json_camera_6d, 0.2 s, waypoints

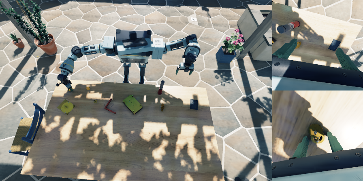R -736 -22 1639, 1 51 86, -64 -66 39, 52. L 429 -156 1331, 0 50 87, 100 6 -3, 110. Base. Camera 2187, 0 -50 -86
{"right": {"position": [-0.736, -0.022, 1.639], "rotation": [-0.770, 0.552, -0.321, -0.639, -0.662, 0.393], "gripper": 0.052}, "left": {"position": [0.429, -0.156, 1.331], "rotation": [0.064, -0.863, 0.501, 0.998, 0.056, -0.031], "gripper": 0.110}, "base": [0.000, 0.000, 0.000]}

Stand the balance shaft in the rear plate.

{"right": {"position": [-0.736, -0.022, 1.639], "rotation": [-0.764, 0.558, -0.324, -0.645, -0.657, 0.390], "gripper": 0.012}, "left": {"position": [0.429, -0.156, 1.331], "rotation": [0.064, -0.863, 0.501, 0.998, 0.056, -0.031], "gripper": 0.110}, "base": [0.000, 0.000, 0.000]}
